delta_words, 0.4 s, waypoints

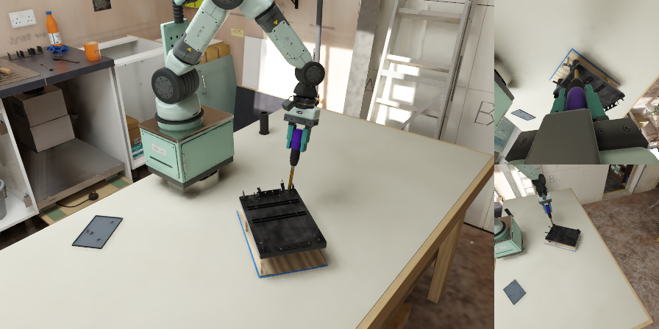R 132 618 1183, -16 96 -21, 87 4 -50, 35. Camera 838, -2 50 87, 100 3 0

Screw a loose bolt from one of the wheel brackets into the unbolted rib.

R down 1 tipaway 0 close 10
